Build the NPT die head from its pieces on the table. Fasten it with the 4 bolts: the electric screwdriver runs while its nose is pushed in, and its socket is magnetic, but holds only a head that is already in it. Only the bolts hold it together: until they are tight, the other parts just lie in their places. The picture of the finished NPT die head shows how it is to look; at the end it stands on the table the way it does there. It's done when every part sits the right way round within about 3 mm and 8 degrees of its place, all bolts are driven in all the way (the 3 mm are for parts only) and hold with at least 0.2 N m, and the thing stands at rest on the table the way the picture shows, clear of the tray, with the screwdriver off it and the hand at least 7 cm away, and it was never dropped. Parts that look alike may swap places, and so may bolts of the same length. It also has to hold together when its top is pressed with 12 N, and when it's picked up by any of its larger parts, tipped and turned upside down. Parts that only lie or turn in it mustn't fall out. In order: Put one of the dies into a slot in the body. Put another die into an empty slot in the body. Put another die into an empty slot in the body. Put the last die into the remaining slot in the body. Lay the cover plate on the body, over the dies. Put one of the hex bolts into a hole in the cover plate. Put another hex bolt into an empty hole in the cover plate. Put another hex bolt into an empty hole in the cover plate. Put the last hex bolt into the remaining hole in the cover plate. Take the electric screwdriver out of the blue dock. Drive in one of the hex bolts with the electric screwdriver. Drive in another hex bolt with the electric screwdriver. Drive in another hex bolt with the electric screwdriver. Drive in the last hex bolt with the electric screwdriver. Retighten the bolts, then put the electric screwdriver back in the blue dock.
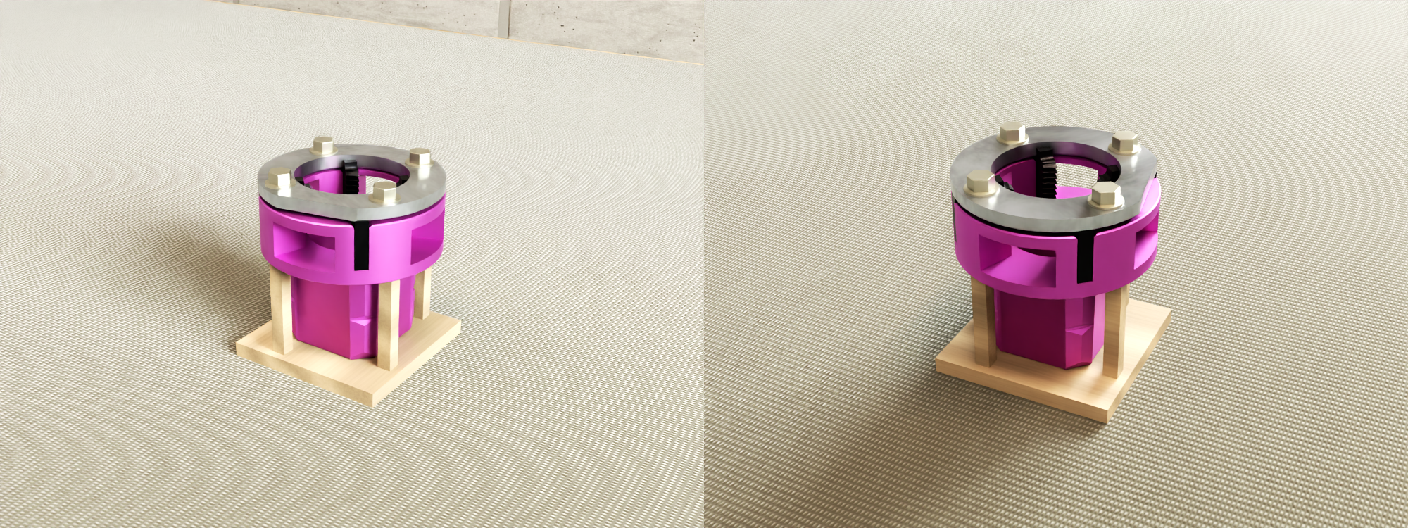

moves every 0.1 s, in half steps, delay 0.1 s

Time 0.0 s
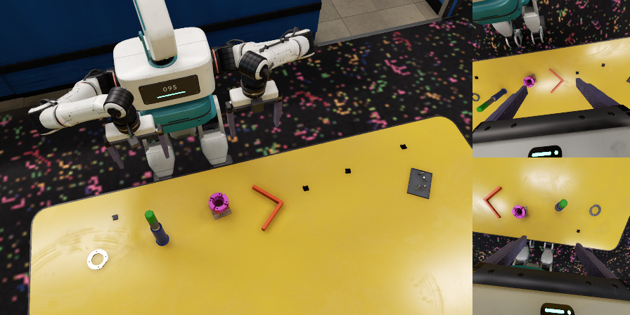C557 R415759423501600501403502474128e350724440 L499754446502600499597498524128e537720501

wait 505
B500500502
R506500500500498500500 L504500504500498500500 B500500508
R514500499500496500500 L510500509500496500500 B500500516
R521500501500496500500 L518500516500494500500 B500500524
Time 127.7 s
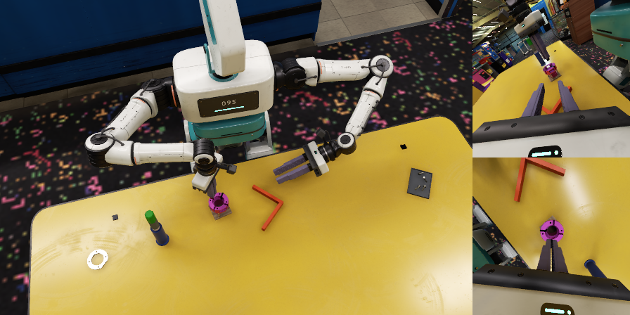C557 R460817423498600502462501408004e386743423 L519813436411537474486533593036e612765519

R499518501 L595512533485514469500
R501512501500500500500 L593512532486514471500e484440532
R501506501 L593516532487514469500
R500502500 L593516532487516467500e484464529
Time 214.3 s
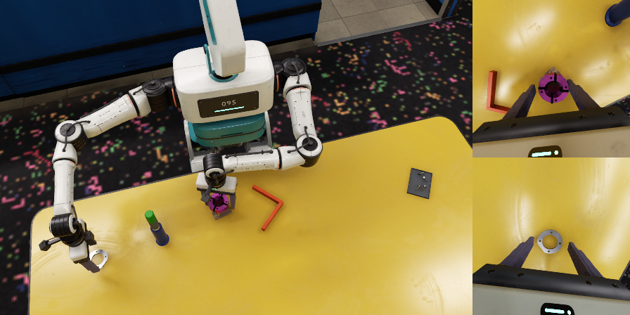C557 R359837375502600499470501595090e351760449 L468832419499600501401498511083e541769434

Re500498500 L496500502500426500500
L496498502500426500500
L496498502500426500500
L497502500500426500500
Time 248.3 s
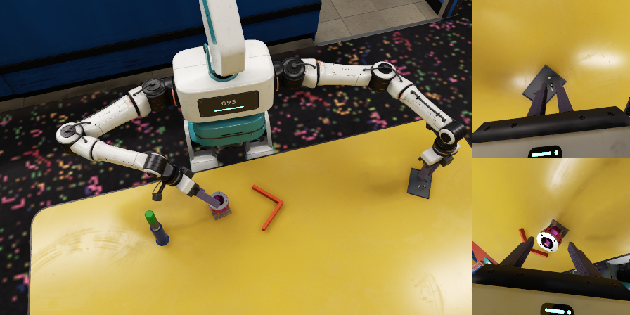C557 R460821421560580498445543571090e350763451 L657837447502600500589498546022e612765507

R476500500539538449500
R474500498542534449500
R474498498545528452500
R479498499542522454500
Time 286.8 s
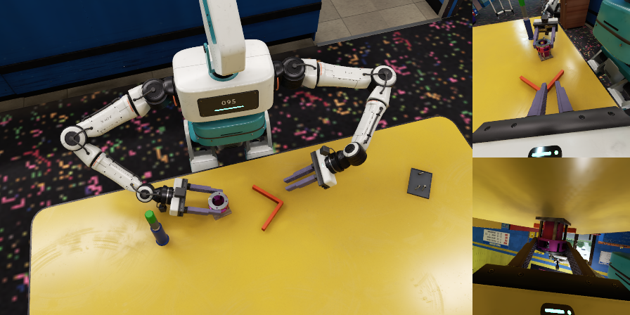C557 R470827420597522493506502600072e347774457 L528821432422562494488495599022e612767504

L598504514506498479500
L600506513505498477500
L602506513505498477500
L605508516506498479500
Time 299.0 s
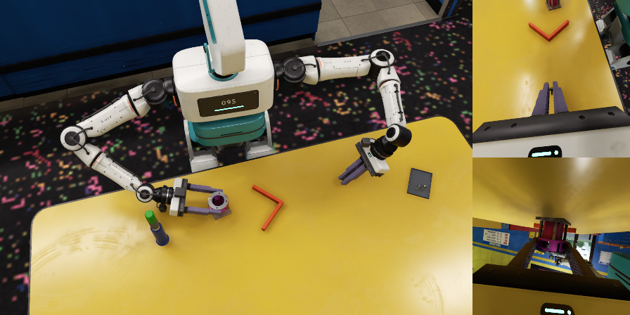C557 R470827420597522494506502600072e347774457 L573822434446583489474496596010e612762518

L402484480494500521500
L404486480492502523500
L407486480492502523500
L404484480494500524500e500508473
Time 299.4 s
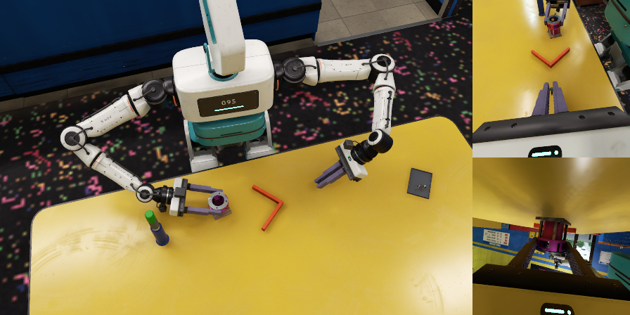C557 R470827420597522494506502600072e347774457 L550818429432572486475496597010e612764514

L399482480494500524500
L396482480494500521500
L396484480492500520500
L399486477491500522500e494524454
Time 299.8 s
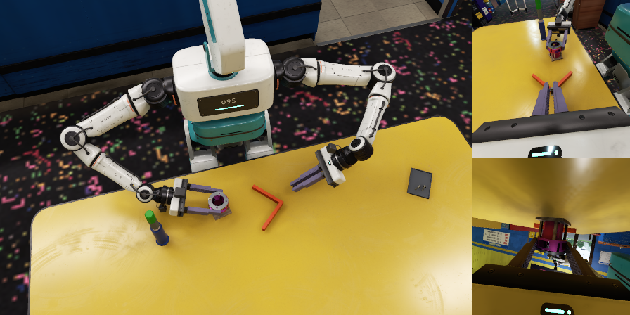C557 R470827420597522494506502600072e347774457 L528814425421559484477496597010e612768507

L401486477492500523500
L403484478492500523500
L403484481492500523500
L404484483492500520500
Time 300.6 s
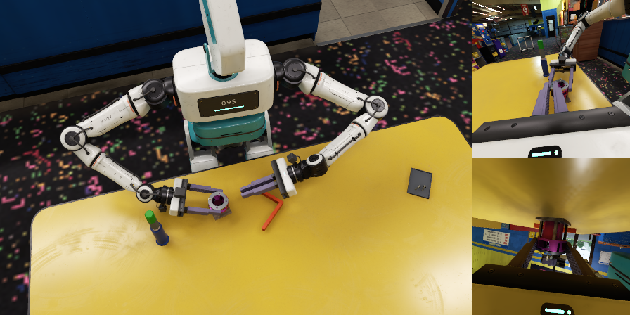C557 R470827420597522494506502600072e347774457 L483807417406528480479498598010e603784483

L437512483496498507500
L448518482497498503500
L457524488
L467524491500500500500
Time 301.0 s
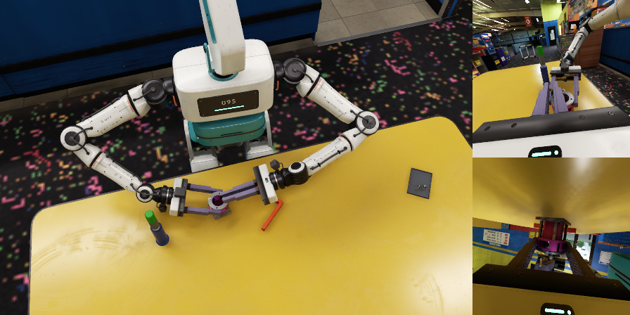C557 R470827420597522494506502600072e347774457 L468809413404521479479499598010e595790472

L480522495
L489518498
L494512500
L497508500
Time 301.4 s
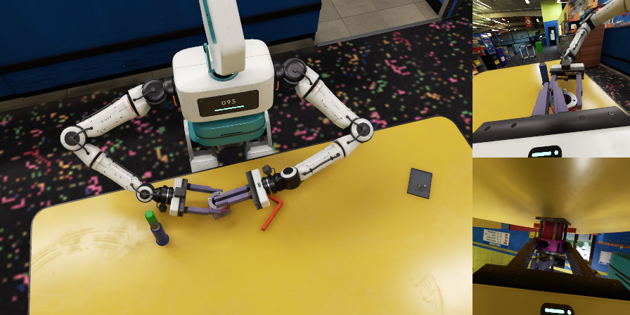C557 R470827420597522494506502600072e347774457 L463814412404521479479499598010e591794469

L500506500
hold
hold
hold
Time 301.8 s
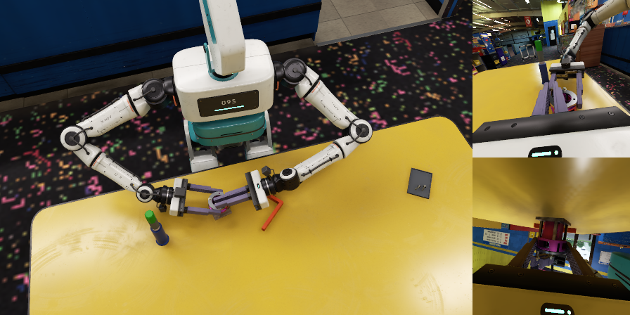C557 R470827420597522494506502600072e347774457 L463815412404521479479499598010e591795469

hold
hold
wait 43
L500502500504500501500
L500502500510500504500
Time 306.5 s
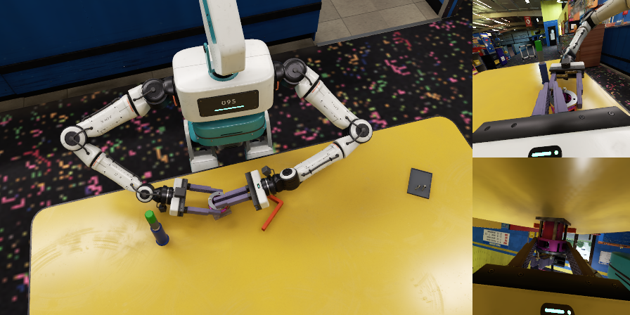C557 R470827420597522494506502600072e347774457 L463815412404521479479499598010e591795469

L500502497513500504500
L500500494513500504500
hold
hold
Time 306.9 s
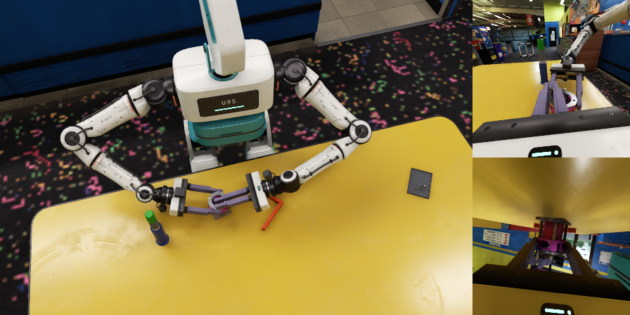C557 R470827420597522494506502600072e347774457 L463815411404520481479489597010e590795469

hold
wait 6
L500500500501500501500
hold
hold
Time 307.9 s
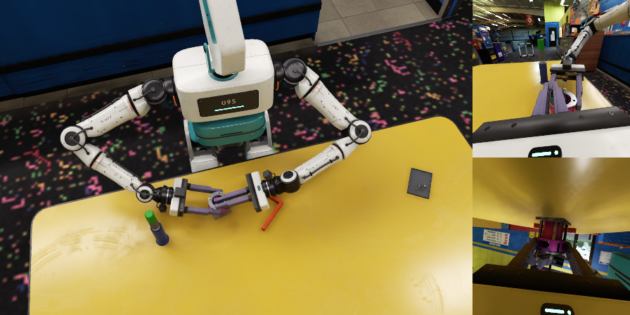C557 R470827420597522494506502600072e347774457 L463815411404520481479489597010e590796469

hold
hold
hold
hold
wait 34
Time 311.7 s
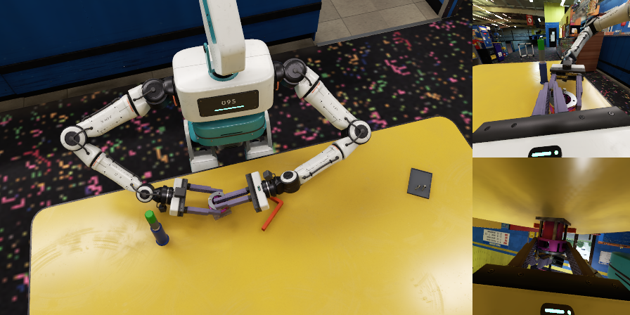C557 R470827420597522494506502600072e347774457 L463815411404519482479489597010e590796469

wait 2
L500502500
hold
L500502500
L501502499
L501504499
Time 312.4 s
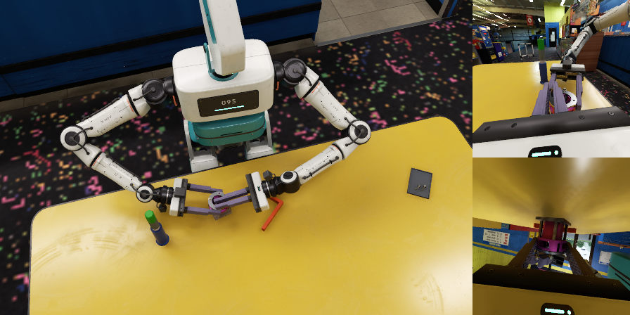C557 R470827420597522494506502600072e347774457 L463816411404519482479489597010e590796469

L501504501
hold
L500502500
L500504500
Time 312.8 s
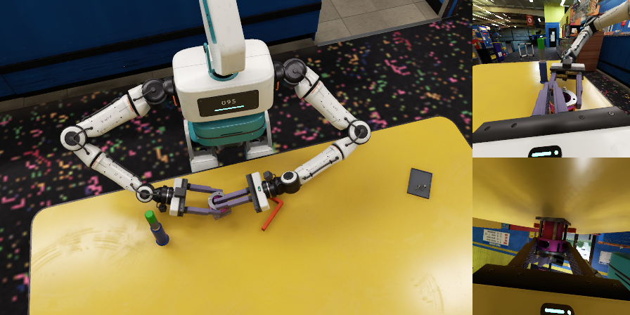C557 R470827420597522494506502600072e347774457 L463816411404519482479489597010e590797470

hold
L501502501
L500502500
L499504501
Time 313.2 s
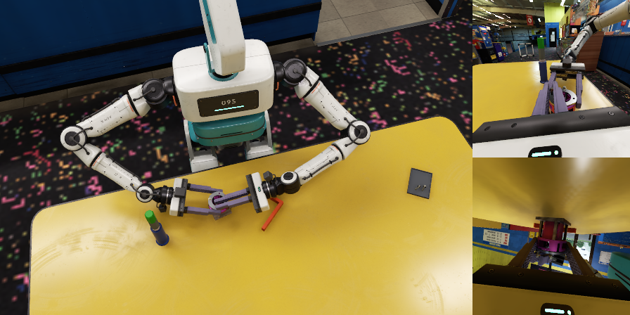C557 R470827420597522494506502600072e347774457 L463817412404519482479489597010e589797470

L499506501
L500508500
L500508500
L500506500
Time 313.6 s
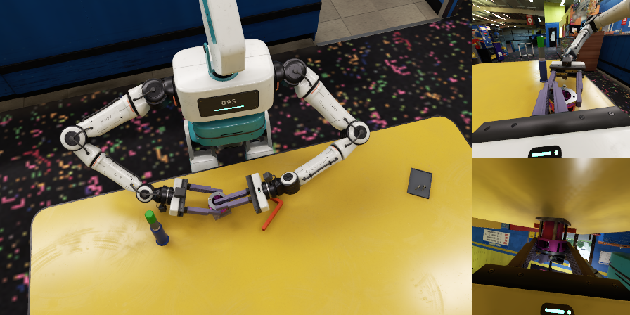C557 R470827420597522494506502600072e347774457 L463818412404519482479489597010e589798470

hold
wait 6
L500500500500500500515
L500500500500500500508
hold
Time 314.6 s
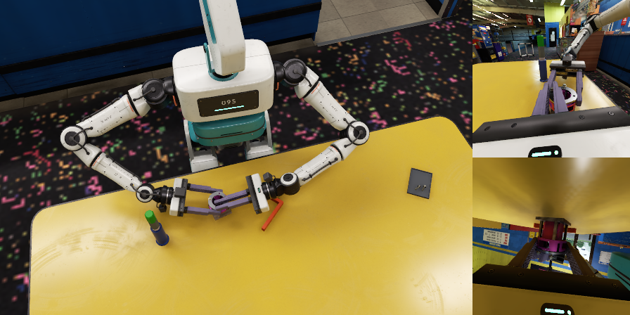C557 R470827420597522494506502600072e347774457 L463819412404519482479489597010e589799470

hold
hold
hold
hold
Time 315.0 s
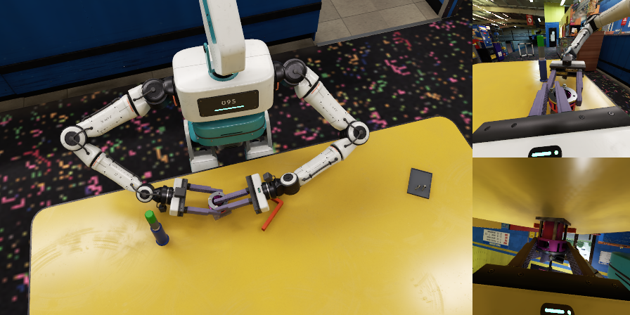C557 R470827420597522494506502600072e347774457 L463819412404519482479489597018e589799470

hold
hold
hold
hold
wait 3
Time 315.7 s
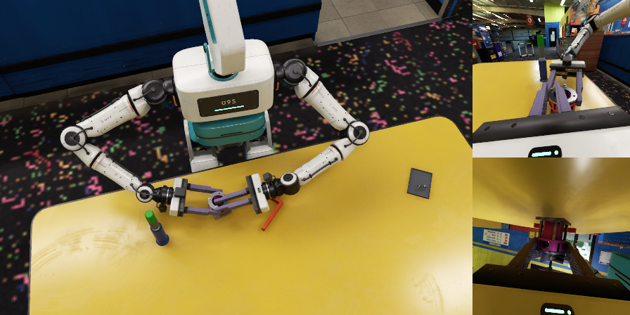C557 R470827420597522494506502600072e347774457 L463819412404519482479489597018e589799470

hold
hold
hold
hold
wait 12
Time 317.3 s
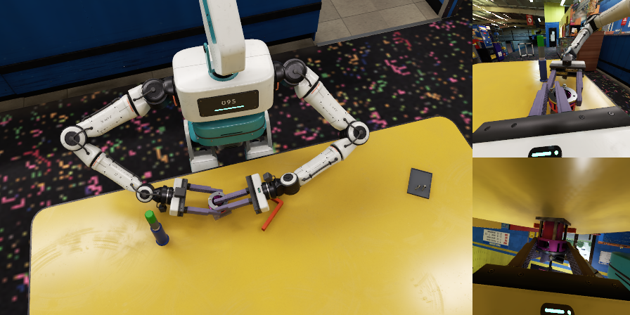C557 R470827420597522494506502600072e347774457 L463819412404519482479489597018e589799470

hold
hold
hold
hold
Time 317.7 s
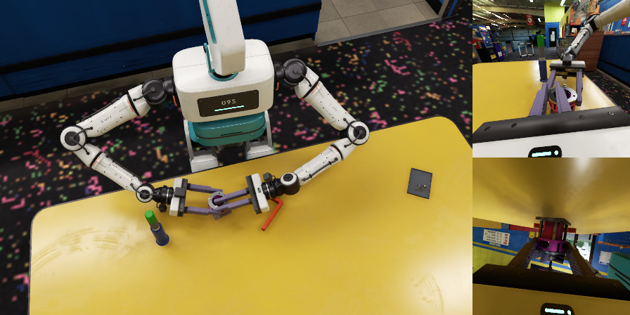C557 R470827420597522494506502600072e347774457 L463819412404519482479489597018e589799470

hold
hold
hold
hold
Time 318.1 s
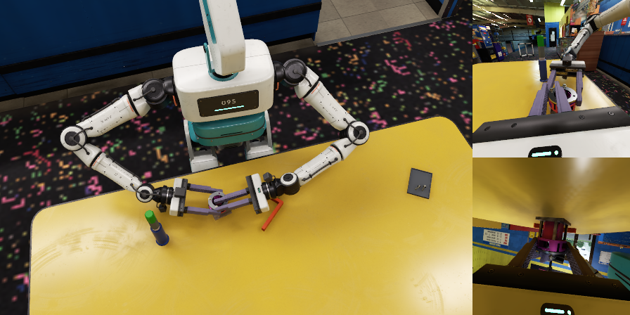C557 R470827420597522494506502600072e347774457 L463819412404519482479489597018e589799470

hold
hold
hold
hold
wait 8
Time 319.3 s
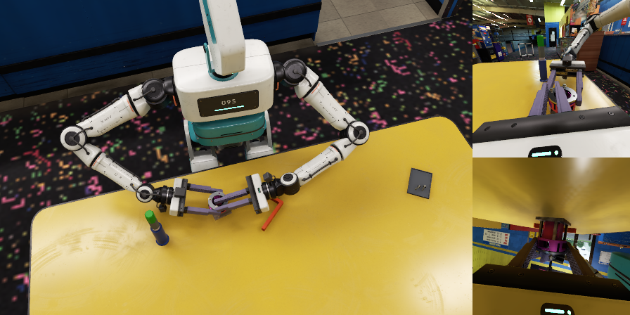C557 R470827420597522494506502600072e347774457 L463819412404519482479489597018e589799470

hold
hold
hold
hold
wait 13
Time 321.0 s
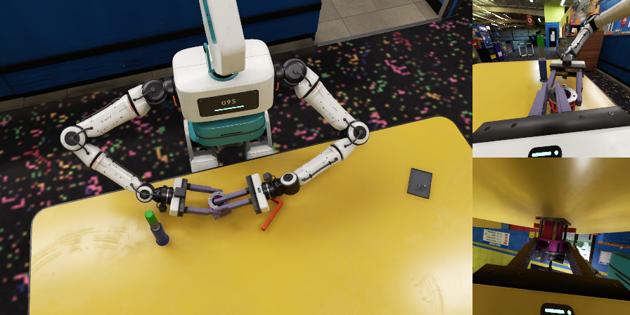C557 R470827420597522494506502600072e347774457 L463819412404519482479489597018e589799470

hold
hold
hold
hold
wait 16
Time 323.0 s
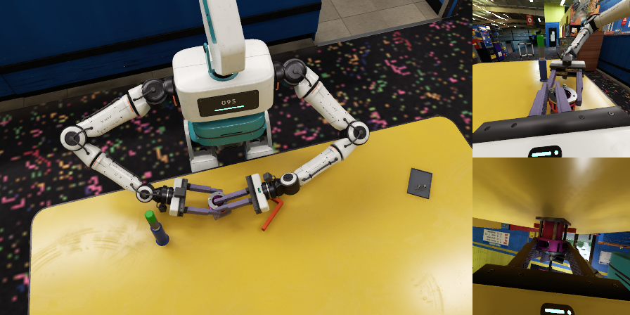C557 R470827420597522494506502600072e347774457 L463819412404519482479489597018e589799470

hold
hold
hold
hold
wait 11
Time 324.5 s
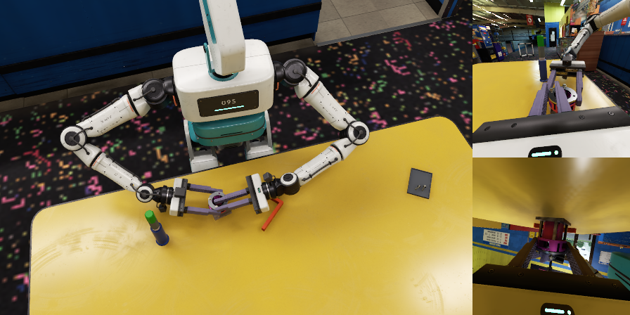C557 R470827420597522494506502600072e347774457 L463819412404519482479489597018e589799470

hold
L504498501
L511494502
L524490506499500499500
L539484511497500497500
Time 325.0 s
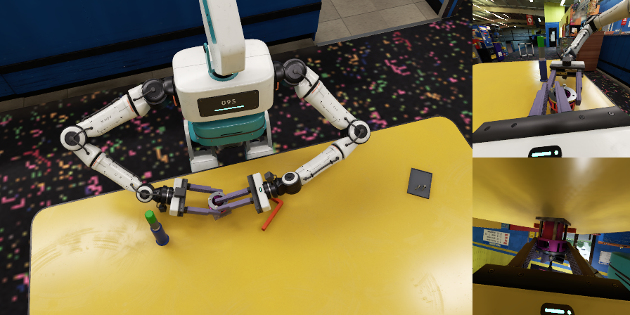C557 R470827420597522494506502600072e347774457 L464818412404519481479489597018e590798471

L556482513493502493504
L573486513487504488500
L585494514481508482500e544458546
L591502516475510477500
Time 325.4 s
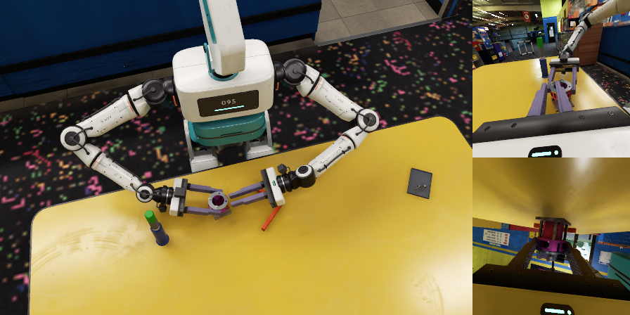C557 R470827420597522494506502600072e347774457 L479815415405525481480498598022e598793479

L594508516471512473500
L600510513469514472500
L601512514468516470500
L600512513468518470500
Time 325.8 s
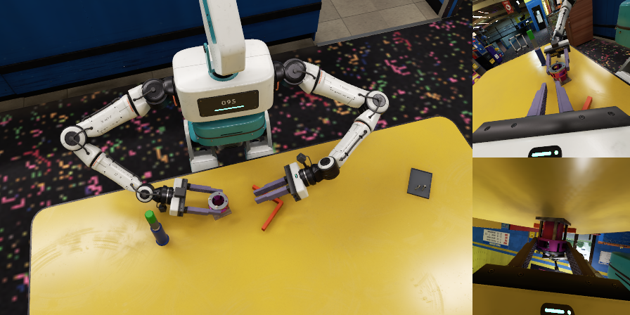C557 R470827420597522494506502600072e347774457 L500817418410540482491524597022e606783490

L597512513469520472500
L597510513472520471500
L598508512472522471500
L599508510473524470500
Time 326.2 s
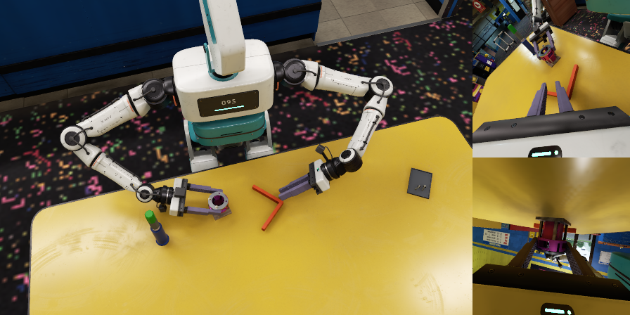C557 R470827420597522494506502600072e347774457 L522819421418555484513545588022e610776500

L601510509475524471500
L599512507475526471500
L598512509475528471500
L598510512476528473500
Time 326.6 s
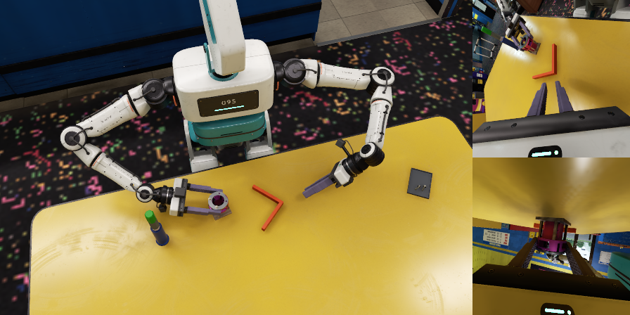C557 R470827420597522494506502600072e347774457 L544821424429569486540556573022e611771506

L600510513479528473500
L600510516482530472500
L600508516482530472500
L601506514482532472500
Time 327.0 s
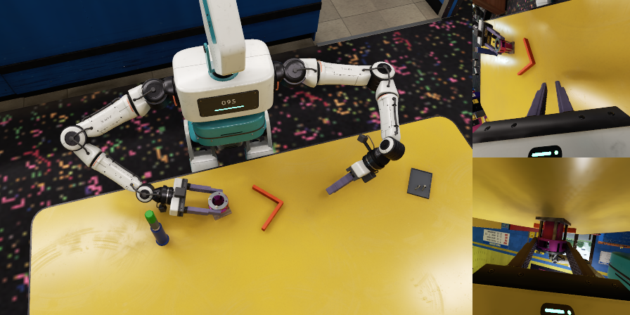C557 R470827420597522494506502600072e347774457 L567824427441580488566556551022e612768510

L605504513483534474500
L607504514485534472500
L607506514486534474500
L605506513488536475500e501494490
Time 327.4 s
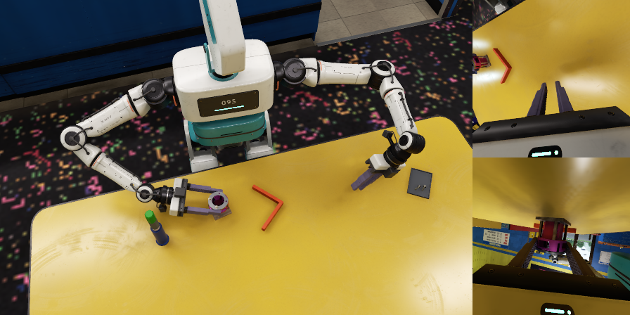C557 R470827420597522494506502600072e347774457 L591825430456589490586545525022e612767511

L604506511489536474500
L607506511490536472500
L607508514493538475500
L604508514493538475500
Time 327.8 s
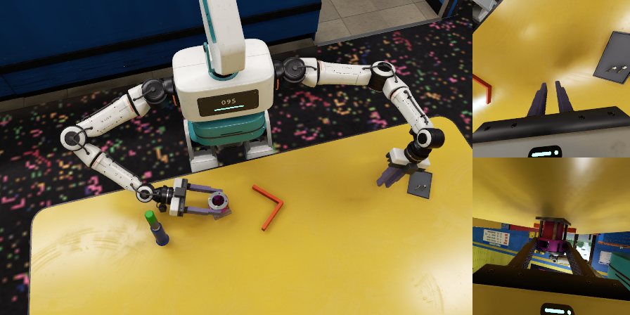C557 R470827420597522494506502600072e347774457 L615826434471595493596529495022e612766508

L602508513495538473500
L604506514496540475500
L598506514499540477500
L593508515500538476500
